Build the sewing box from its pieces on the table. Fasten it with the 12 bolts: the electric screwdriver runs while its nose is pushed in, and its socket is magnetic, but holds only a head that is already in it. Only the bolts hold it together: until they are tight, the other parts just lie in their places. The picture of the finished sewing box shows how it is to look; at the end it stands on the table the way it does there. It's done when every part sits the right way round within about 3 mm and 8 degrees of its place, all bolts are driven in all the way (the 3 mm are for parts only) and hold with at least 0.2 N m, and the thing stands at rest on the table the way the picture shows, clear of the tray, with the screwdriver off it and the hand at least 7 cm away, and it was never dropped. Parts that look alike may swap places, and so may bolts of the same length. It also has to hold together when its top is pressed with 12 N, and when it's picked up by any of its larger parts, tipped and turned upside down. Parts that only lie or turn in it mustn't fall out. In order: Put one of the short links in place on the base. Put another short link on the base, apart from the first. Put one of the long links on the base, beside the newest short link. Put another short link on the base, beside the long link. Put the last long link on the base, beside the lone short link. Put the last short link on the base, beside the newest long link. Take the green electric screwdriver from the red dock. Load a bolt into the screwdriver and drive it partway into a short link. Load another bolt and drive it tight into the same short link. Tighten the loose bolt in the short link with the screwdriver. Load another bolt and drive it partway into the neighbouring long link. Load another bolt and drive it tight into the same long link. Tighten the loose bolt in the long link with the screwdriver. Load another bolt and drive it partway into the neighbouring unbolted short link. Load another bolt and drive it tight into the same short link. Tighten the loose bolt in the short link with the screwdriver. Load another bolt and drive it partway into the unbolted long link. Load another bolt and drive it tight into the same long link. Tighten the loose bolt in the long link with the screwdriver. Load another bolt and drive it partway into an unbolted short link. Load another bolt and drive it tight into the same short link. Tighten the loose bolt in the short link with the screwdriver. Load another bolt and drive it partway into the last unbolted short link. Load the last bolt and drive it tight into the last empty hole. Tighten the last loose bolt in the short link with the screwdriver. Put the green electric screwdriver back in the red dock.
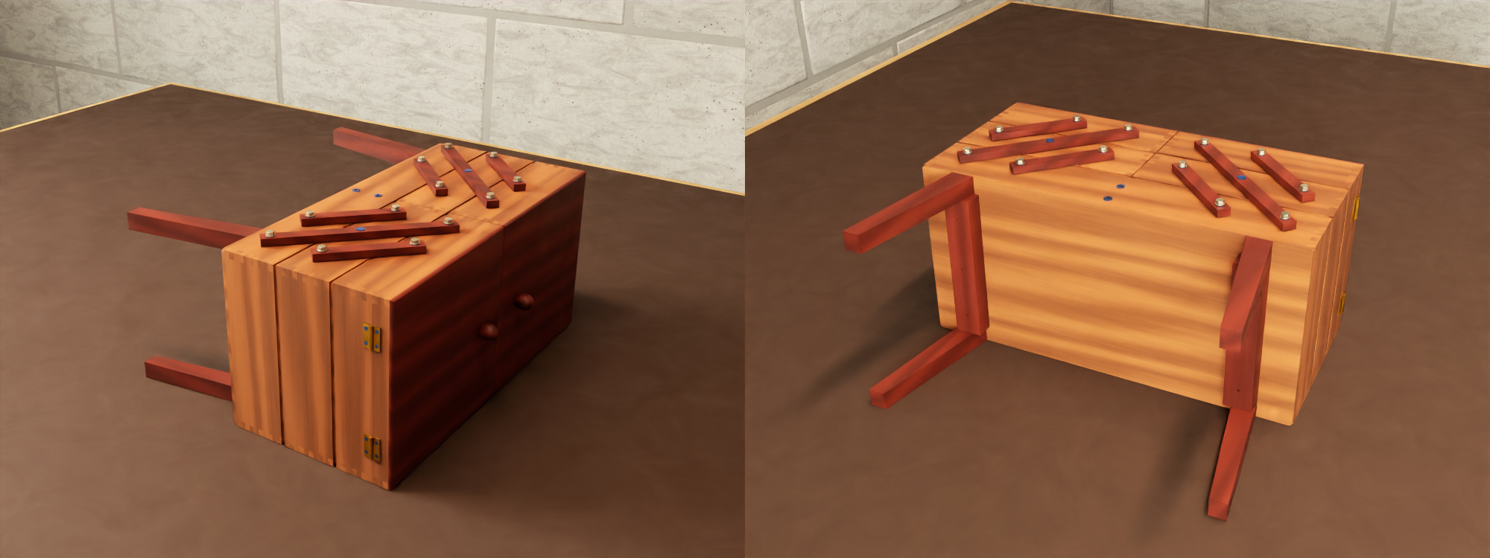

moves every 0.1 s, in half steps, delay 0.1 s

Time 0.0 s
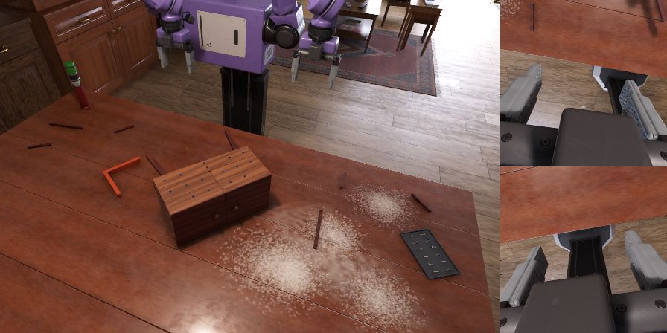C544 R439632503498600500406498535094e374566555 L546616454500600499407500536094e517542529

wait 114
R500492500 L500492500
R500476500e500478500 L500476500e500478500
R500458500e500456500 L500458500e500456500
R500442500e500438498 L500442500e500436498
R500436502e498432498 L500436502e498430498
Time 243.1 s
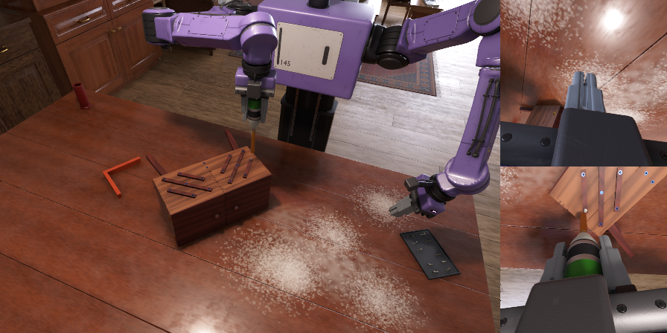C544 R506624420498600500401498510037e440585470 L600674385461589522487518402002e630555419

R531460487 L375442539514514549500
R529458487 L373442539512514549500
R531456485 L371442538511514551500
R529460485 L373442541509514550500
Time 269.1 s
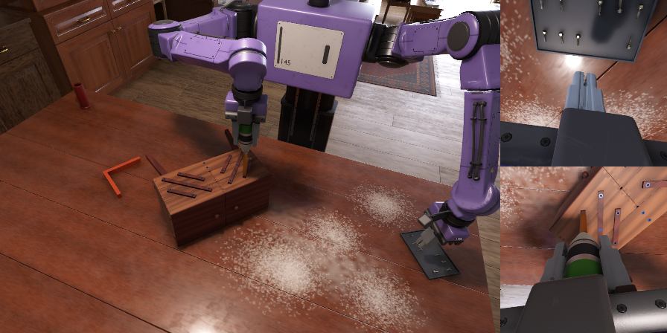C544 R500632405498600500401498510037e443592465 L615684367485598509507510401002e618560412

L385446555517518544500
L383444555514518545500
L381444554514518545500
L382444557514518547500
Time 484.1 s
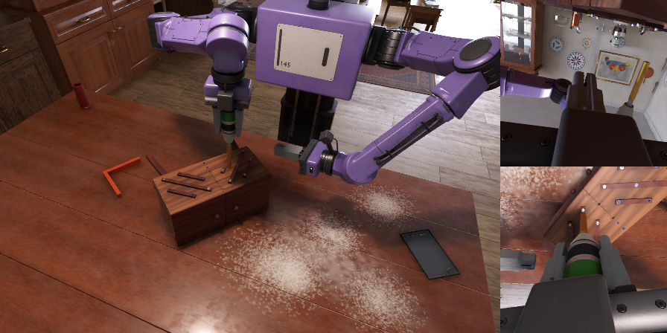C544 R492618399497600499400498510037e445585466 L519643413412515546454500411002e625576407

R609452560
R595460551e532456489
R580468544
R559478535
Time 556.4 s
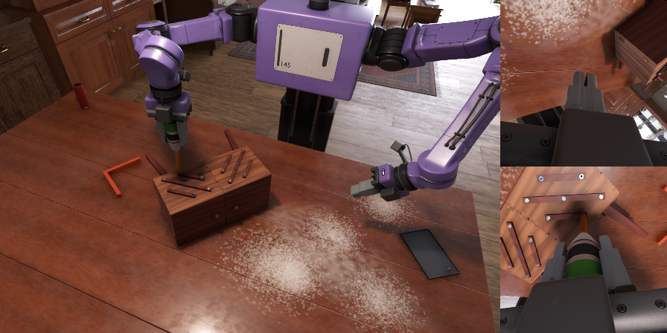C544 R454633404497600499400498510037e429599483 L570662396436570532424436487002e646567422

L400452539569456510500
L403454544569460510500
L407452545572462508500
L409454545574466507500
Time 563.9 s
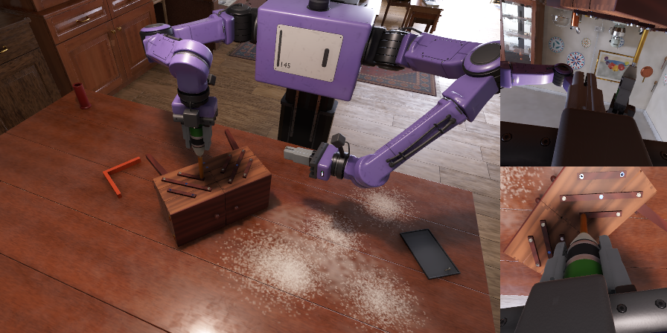C544 R470633400497600499400497510037e435598475 L526643410412515545454499411002e632579409

hold
hold
hold
hold
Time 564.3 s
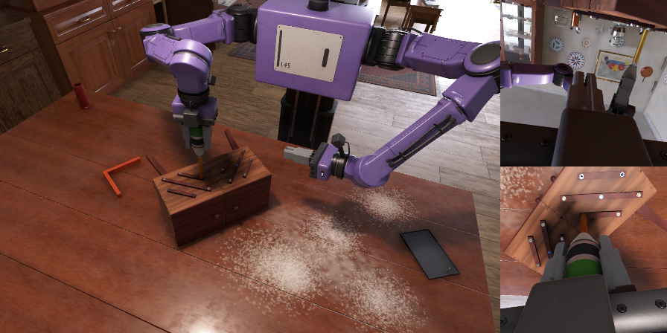C544 R470633400497600499400497510037e435598475 L526643410412515545454499411002e632579409

hold
hold
hold
hold
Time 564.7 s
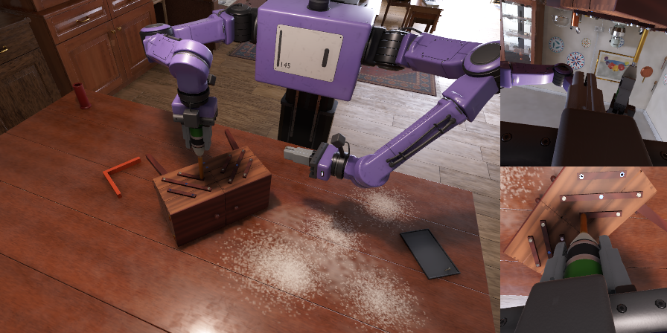C544 R470633400497600499400497510037e435598475 L526643410412515545454499411002e632579409

hold
hold
hold
hold
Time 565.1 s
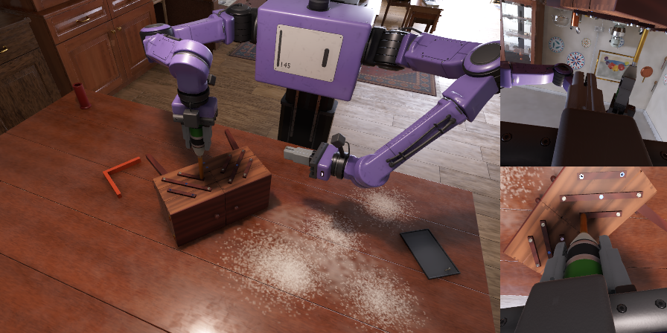C544 R470633400497600499400497510037e435598475 L526643410412515545454499411002e632579409

hold
hold
hold
hold
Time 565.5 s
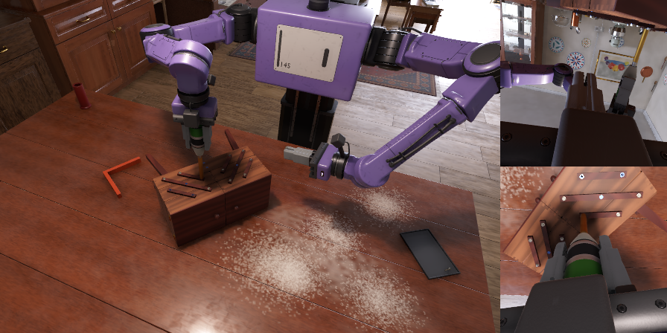C544 R470633400497600499400497509037e435598475 L526643410412515545454499411002e632579409

hold
hold
hold
hold
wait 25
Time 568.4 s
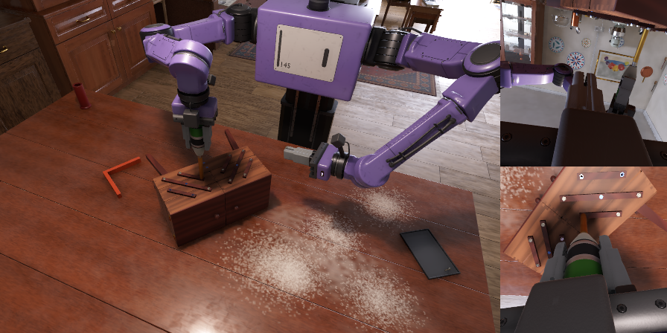C544 R470633400497600499400497510037e435598475 L526643410412515545454499411002e632579409

hold
hold
hold
R500498500 L493500503
R500486500 L484498507
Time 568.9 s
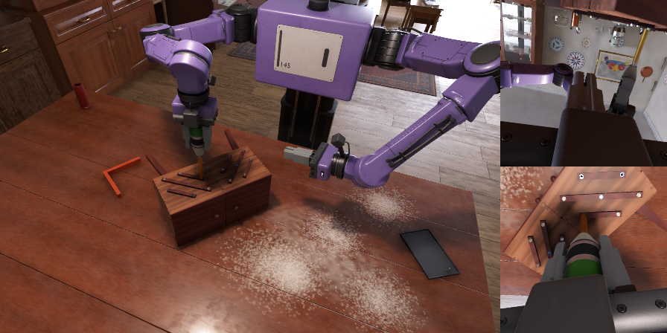C544 R470633400497600499400497510037e435598475 L526643410412515545454499411002e632579409

R500472500 L476498512
R504458501 L473498514
R523446506 L477498514
R551446513e512466488 L483498513
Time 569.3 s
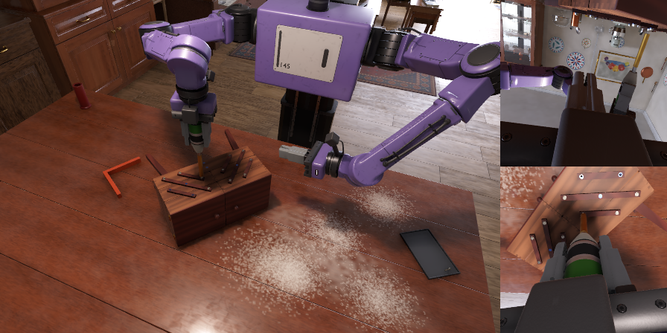C544 R470629400498600499400498510037e435596475 L522643411412515545454500411002e630579408

R580448520 L486500510
R597450525 L488502508
R607450529e528456477 L491502505
R610450531
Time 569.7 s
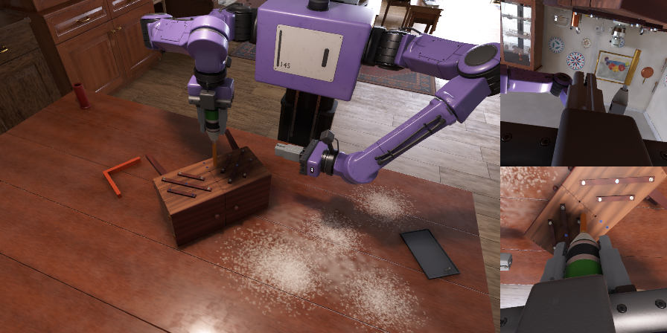C544 R482621403497600499400497510037e437590472 L520643412412515545454500411002e629580408

R612450534 L497500504
R614452532e542452471
R610458531
R603462528
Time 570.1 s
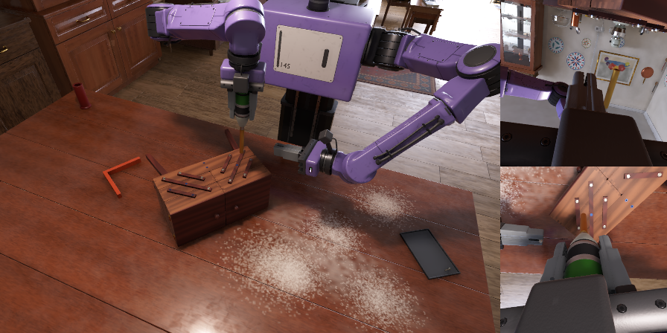C544 R502613409497600499401497510037e445580467 L519643413412515545454499411002e628580407

R589468526
R575474521e538472480
R558482516
R541490511
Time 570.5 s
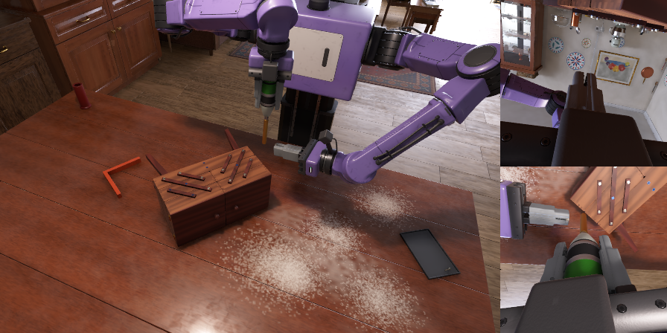C544 R514609413497600499401497510037e450575465 L519643413412515545454499411002e628580407

R523496506
R511498504
hold
hold
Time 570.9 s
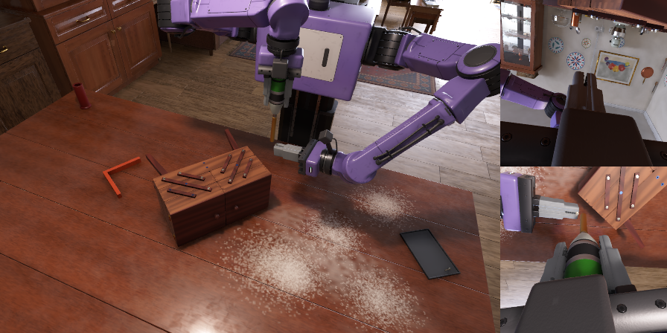C544 R518608414497600499400498510037e453574463 L519643413412515545454499411002e628580407

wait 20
L495500503
L491500505
L486500508
L486500508
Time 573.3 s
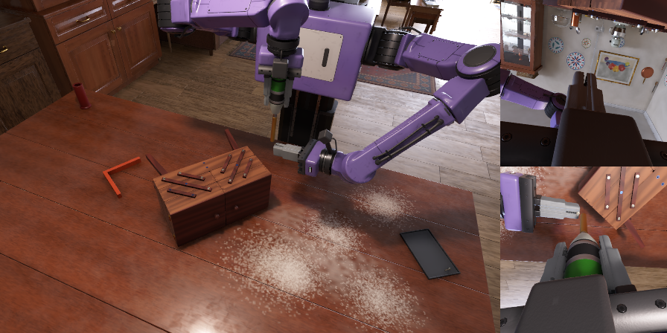C544 R518608414498600499400498510037e453574463 L519643413412515545454499411002e628580407

L489500506
L493500505
L497498504
hold
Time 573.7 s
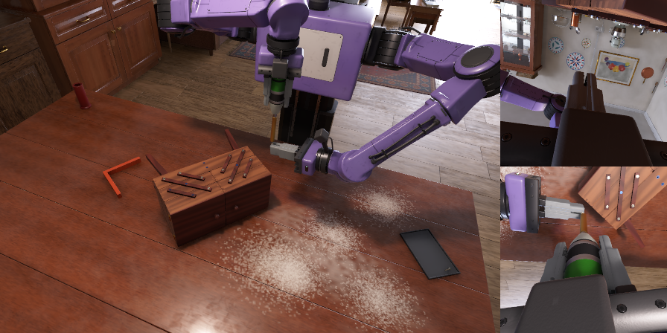C544 R518608414498600499400498510037e453574463 L517643414412515545454499411002e626580407

hold
L500498500
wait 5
R502502500
R502506500
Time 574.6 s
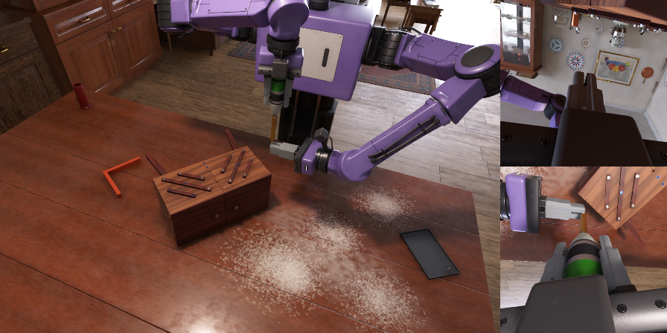C544 R518608414498600499400498510037e453574463 L517643414412515545454499411002e626580407

R502508500
R500510500
R500510500
R498512502
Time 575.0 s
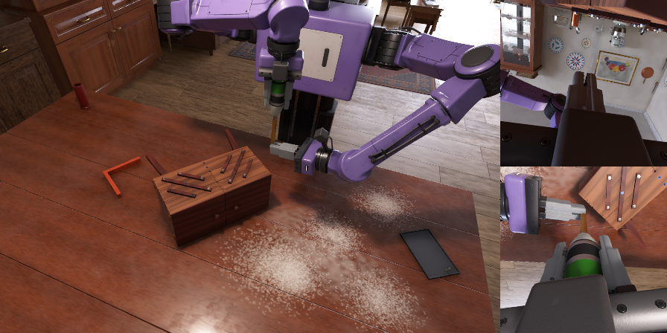C544 R518610414498600499400498510037e453575463 L517643414412515545454500411002e626580407

R498510502
R498512502
R498508500
R500506498
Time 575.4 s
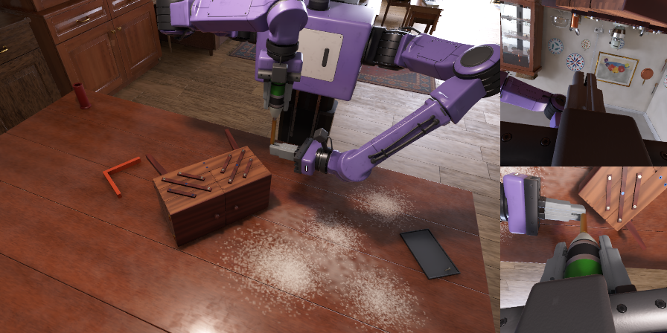C544 R518611414498600499400498510036e452576463 L517643414412516545454500411002e626580407

hold
R502504498
R504504501
R502502502
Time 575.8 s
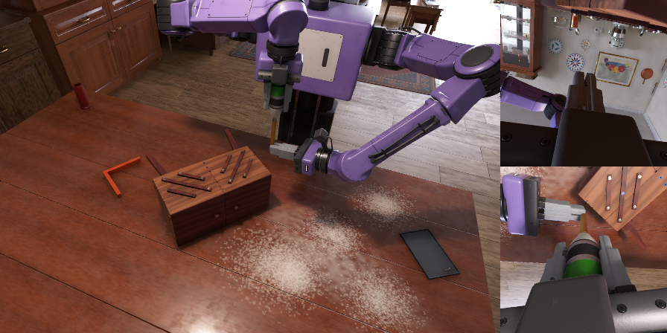C544 R518611413498600500400498510037e452575463 L517643414412516545454499411001e626580407

R501502504
R499502504
R498504502
hold
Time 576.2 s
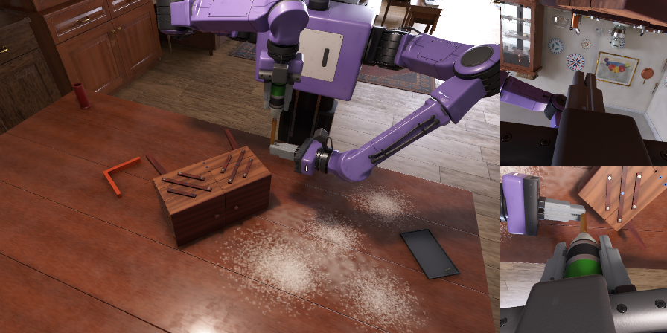C544 R518611414497600499400497510037e452575463 L517643414412516545454499411001e626580407

hold
R500506500
R502504500
R502500500
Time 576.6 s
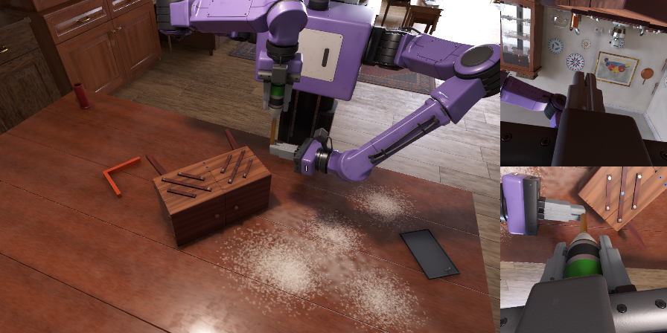C544 R518611414498600499400498509037e452575463 L517643414412516545454499411002e626580407

R502496500
R500496500e500506498
hold
hold
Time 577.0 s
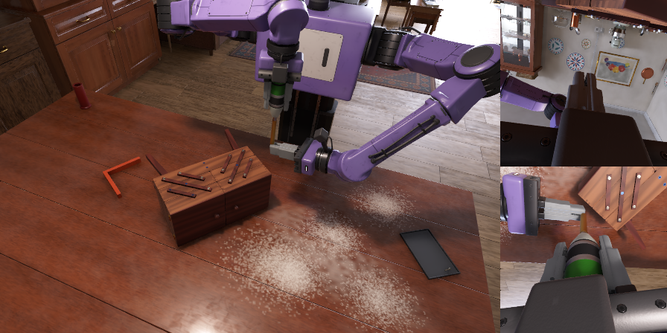C544 R518611414497600499400497510037e453575463 L517643414412515545454499411001e626580407

R500500500
hold
hold
hold
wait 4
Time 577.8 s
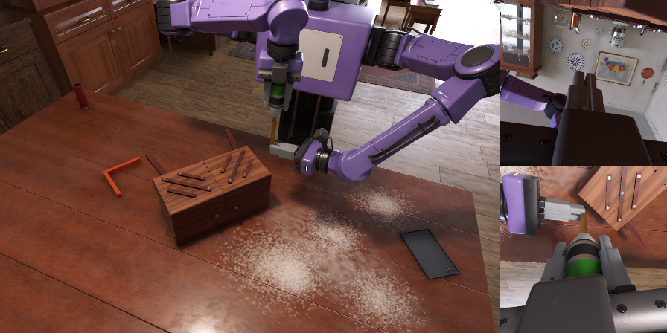C544 R518611414497600499400498510037e453576463 L517643414412515545454499411001e626580407

hold
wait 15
L500500502500500500514
L500500502500500500512
hold
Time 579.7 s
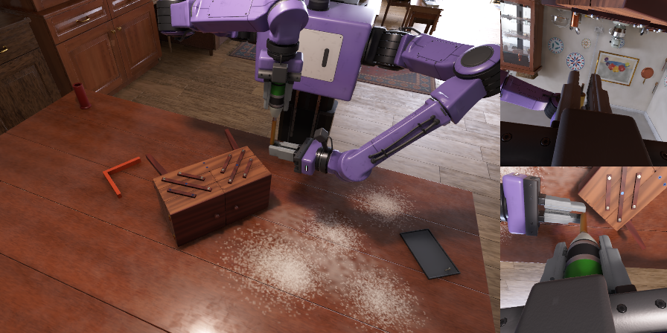C544 R518611414497600499400498510037e453576462 L517643414412515545454499411014e626580407

L500500500
L502500500
R500492502 L511498494
R500488502 L522496490
R492488497 L533498484492502501500
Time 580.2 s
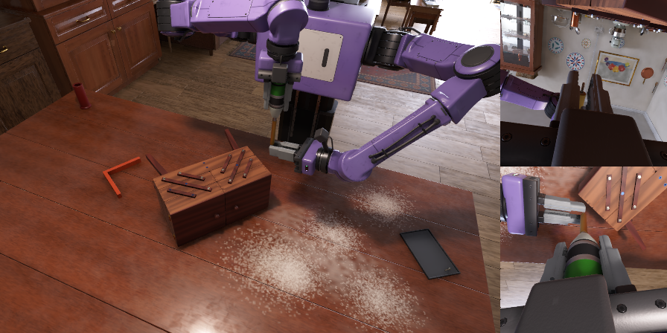C544 R518611414498600499400498510037e452576463 L517643414412515545454499411014e627580407

R485492491 L542502479480504500500
R476496488 L556510471464506500500
R470498485 L571520466449510499500
R463500481 L586530458438514497500
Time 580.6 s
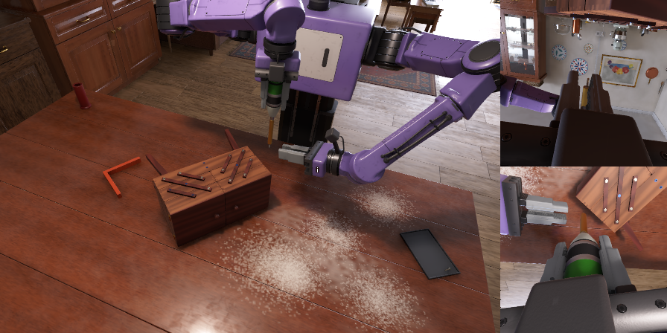C544 R515610412498600499400498510037e451576463 L526644410413522544452486413014e632577410

R459502479 L600540452429518498500
R454504476e485518505 L607546446426524495500
R450506473 L610548442424528495500
R444510470 L612548440424532493500
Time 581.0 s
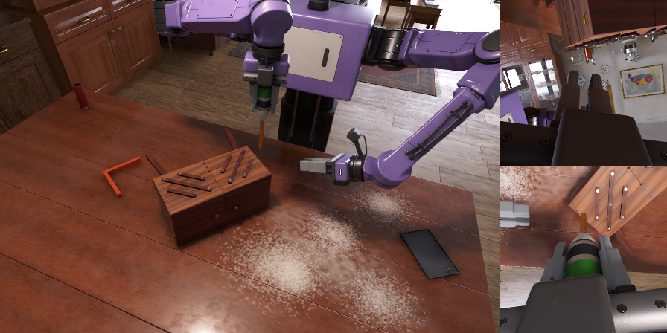C544 R508610408498600499400498510037e449578464 L542650402419541541443456431014e639572415

R441514467 L614550443426534493500
R439514467 L616550443426538491500
R439514467e487524502 L616550443428542492495
R439514467 L614550443431544490500
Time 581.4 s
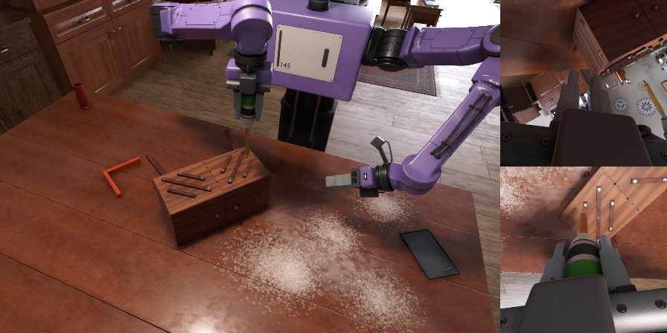C544 R499613403498600499400498510037e447581465 L561659394428560535430437465013e644570419

R439514467 L614550441433548488500
R437514467 L614550443437550487500
R437514467 L616550443440552485500
R439516467e496524497 L618552443442554484500
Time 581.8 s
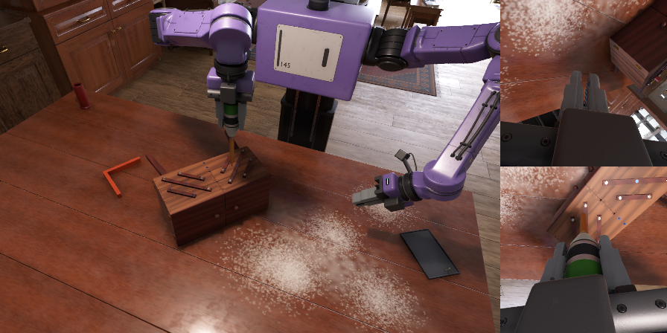C544 R489616397498600499400498510037e445584465 L579667386441576529423437508008e647570421

R439516467 L618552443442558482500
R443516468 L618552441447560480500
R445516468 L618550439449562479500
R448516471 L618550439453564478500
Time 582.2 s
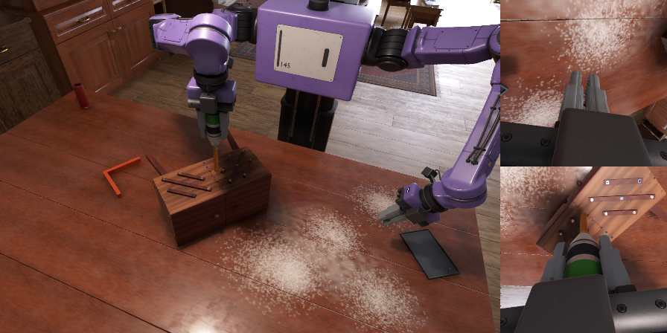C544 R481618392498600499400498510037e445587465 L595675378455587521425450544008e648571421

R450516473 L618550441455566476500
R454514476 L618552441458566474500
R457512478e505516493 L618552441460568473500
R463512479 L614550443466566472500
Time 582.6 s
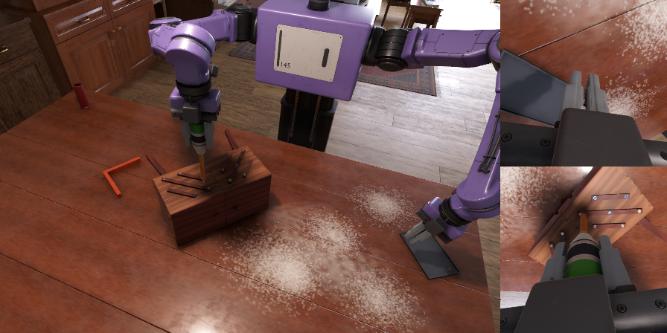C544 R472621387498600499400498510037e446590464 L617684368475596511445476580008e650575420

R469510482 L605548447470562472500
R474510485 L591542453476554475500
R480508488 L576538462481544478500
R485506493 L558532472487534483500
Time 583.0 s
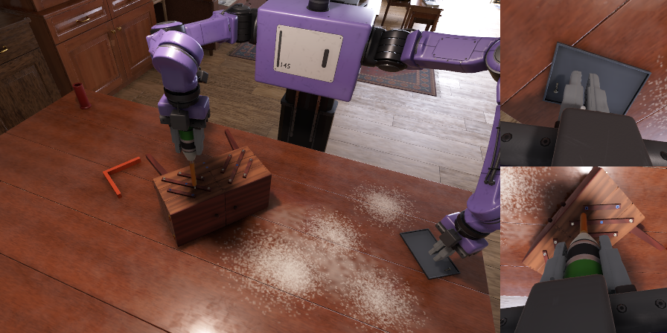C544 R467623384498600499400498510037e446592463 L633691361490599503471494596008e649580419

R489504496 L540526479490524486500
R492504499 L523518486
hold
hold
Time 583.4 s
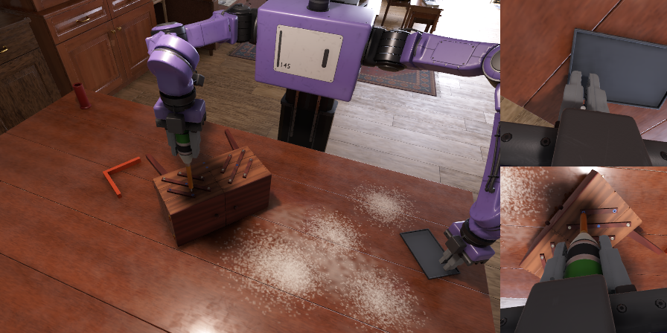C544 R466624383498600499400498510037e447593463 L638695358496600500481499598008e648582417

R500496500
hold
hold
hold
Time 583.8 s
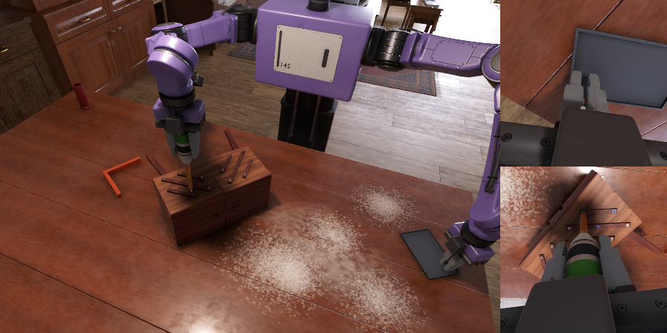C544 R466624383498600499400498510037e447592463 L639695358497600500481500598008e648582417

hold
hold
hold
hold
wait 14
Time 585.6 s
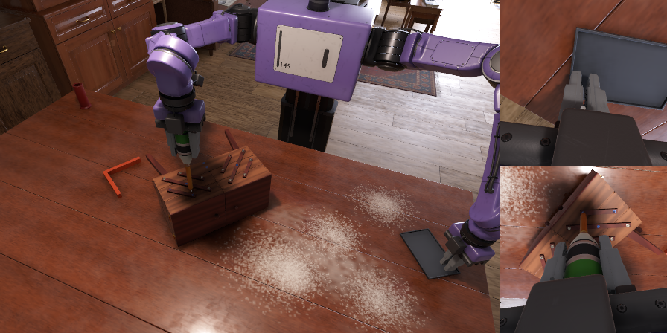C544 R466624383498600499400498510037e447592463 L639695358497600500481500598008e648582417

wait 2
R502500502
R501504506 L502504502
R503508509 L502508502
R503512509 L500514502
